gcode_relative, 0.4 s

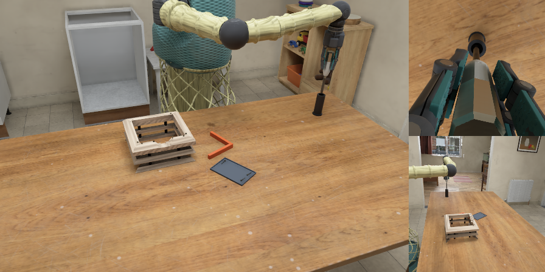R 641 327 256, 0 0 -100, 68 73 0, 31. Base. Camera 1705 -862 816, -74 39 -54, 46 89 1

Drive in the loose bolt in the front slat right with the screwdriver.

G91 G1 X2.6 Y-43.7 Z25.5 A0.2 B-0.2 C-7.0 S0.2
